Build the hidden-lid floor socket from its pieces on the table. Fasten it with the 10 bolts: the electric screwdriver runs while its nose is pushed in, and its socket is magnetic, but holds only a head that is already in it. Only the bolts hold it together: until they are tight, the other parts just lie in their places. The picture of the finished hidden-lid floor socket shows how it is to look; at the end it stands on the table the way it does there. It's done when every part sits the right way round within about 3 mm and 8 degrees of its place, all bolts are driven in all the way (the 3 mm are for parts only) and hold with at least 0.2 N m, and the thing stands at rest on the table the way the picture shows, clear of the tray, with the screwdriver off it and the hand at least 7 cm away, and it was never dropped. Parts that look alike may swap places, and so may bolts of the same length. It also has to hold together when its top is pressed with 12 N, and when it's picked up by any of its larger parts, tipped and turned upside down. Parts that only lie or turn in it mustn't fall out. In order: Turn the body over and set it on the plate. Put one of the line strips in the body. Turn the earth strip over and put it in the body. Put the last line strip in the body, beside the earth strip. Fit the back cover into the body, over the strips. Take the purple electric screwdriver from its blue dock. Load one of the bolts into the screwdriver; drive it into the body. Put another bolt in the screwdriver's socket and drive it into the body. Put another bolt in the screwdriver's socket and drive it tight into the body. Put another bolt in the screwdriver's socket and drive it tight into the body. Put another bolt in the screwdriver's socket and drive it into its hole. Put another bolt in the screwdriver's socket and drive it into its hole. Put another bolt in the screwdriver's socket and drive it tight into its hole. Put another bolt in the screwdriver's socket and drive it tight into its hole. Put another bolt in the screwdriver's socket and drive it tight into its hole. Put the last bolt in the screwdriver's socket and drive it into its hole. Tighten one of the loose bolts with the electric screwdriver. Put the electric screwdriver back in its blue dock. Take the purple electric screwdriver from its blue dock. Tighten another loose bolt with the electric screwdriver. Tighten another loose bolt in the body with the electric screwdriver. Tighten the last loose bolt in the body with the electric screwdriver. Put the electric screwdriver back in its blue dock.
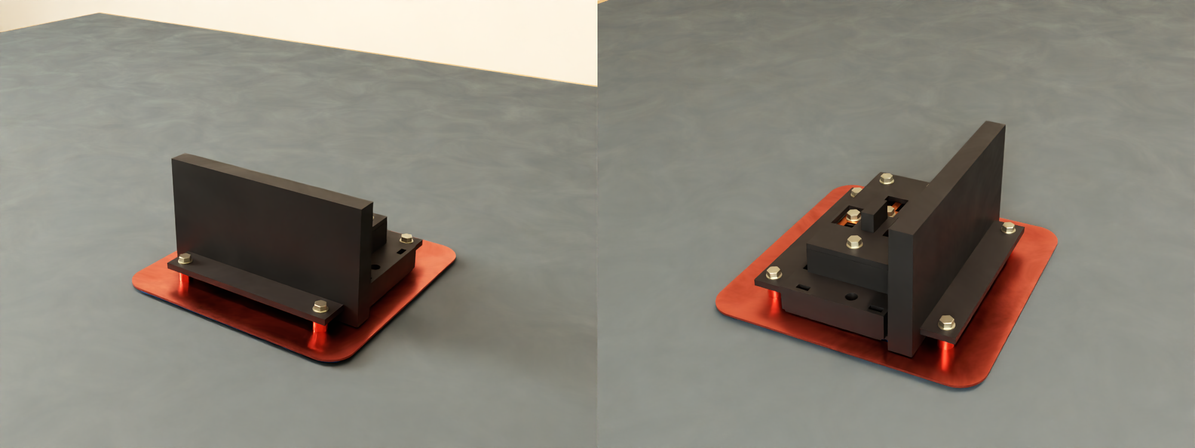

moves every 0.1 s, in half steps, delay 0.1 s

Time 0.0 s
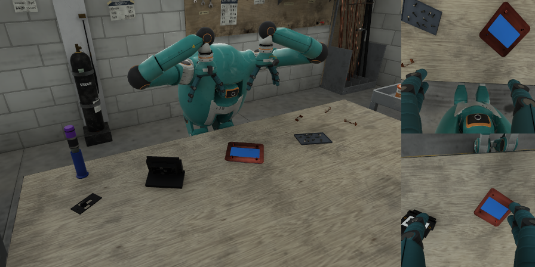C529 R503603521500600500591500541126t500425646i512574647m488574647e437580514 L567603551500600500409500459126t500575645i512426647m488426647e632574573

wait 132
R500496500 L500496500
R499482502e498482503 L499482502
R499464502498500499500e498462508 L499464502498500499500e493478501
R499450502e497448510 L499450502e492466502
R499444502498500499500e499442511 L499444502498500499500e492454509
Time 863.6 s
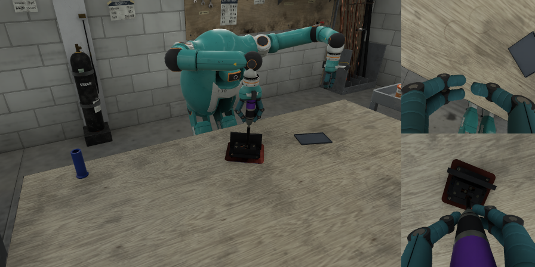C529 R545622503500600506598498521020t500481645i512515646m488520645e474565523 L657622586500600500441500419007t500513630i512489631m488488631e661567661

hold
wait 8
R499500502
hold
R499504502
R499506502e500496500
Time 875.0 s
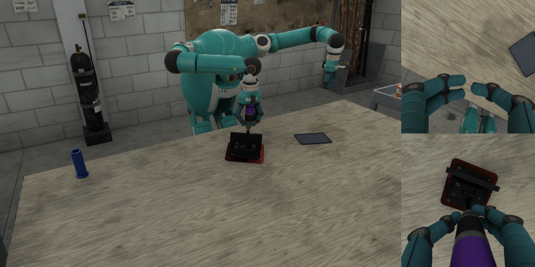C529 R544627503500600506598498520019t500481645i512514646m488520645e473568522 L657623586499600500441500419007t500513630i512489631m488488631e661567661

hold
R500512500
hold
hold
R500512500
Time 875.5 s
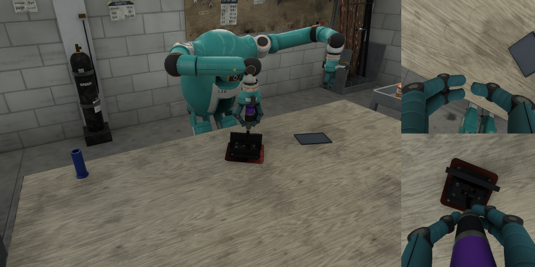C529 R544627503500600506598498520019t500481645i512514646m488520645e473570522 L657622586500600500441500419007t500513630i512489631m488488631e661567661

hold
hold
R499512502
hold
R500512500
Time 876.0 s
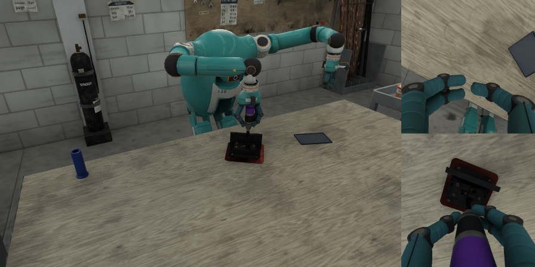C529 R544628503500600506598498520019t500481645i512514646m488520645e473571522 L657622586499600500441500419007t500513630i512489631m488488631e661567661

hold
R500512500
hold
R500514500
hold
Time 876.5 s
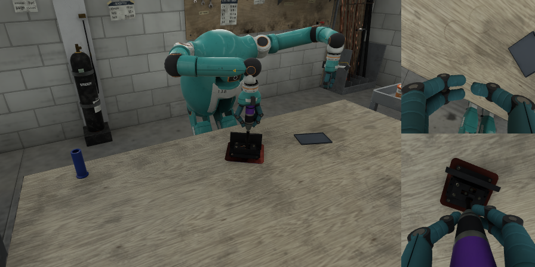C529 R544628503500600506598498520019t500481645i512514646m488520645e473571522 L657622586499600500441500419007t500513630i512489631m488488631e661567661

hold
hold
hold
hold
hold
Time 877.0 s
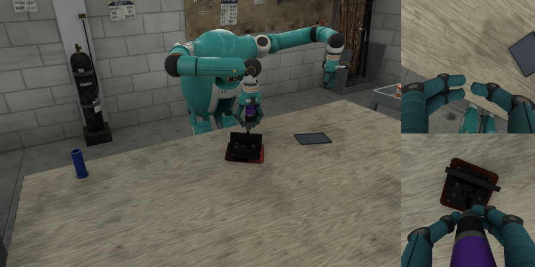C529 R544628503500600507598498520019t500481645i512514646m488520645e473571522 L657622586499600500441500419007t500513630i512489631m488488631e661567661

hold
R500512500
hold
R500514500
hold
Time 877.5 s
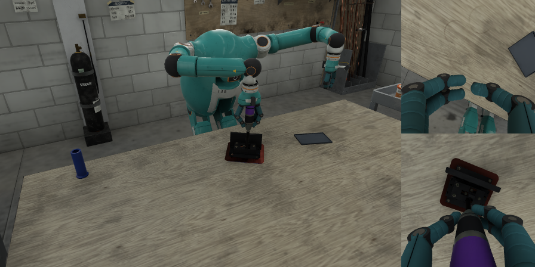C529 R544628503500600507598498521019t500481645i512514646m488520645e473571522 L657622586500600500441500419007t500513630i512489631m488488631e661567661

hold
hold
hold
hold
hold
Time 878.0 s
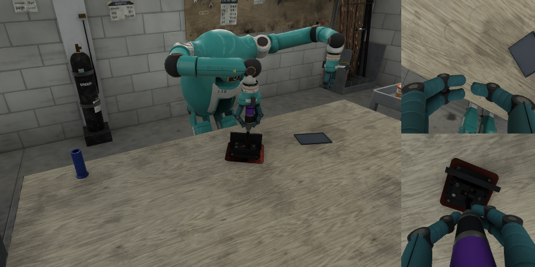C529 R544628503500600507598498520019t500481645i512514646m488520645e473571522 L657622586500600500441500419007t500513630i512489631m488488631e661567661

Ri500485493
hold
hold
hold
hold
